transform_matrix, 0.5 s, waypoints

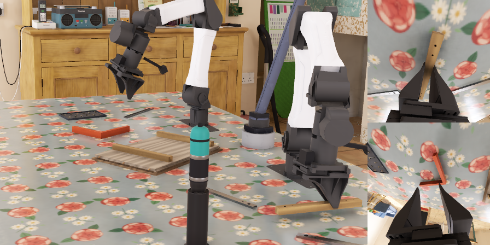R 330 -281 131, 38 -18 -91, -26 92 -29, 43. L 141 555 27, 9 1 -100, 9 100 1, 16. Camera 938 1542 473, -40 -89 -22, -92 40 2
right matrix: -0.888 -0.264 0.376 0.330 -0.350 0.919 -0.183 -0.281 -0.297 -0.294 -0.908 0.131; gripper: 0.043
left matrix: -0.992 0.088 0.093 0.141 0.089 0.996 0.006 0.555 -0.092 0.014 -0.996 0.027; gripper: 0.016

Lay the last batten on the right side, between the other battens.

right matrix: -0.934 -0.102 0.342 0.349 -0.182 0.960 -0.211 -0.302 -0.307 -0.259 -0.916 0.134; gripper: 0.036
left matrix: -0.970 0.227 0.091 0.208 0.226 0.974 -0.011 0.541 -0.091 0.010 -0.996 0.054; gripper: 0.006
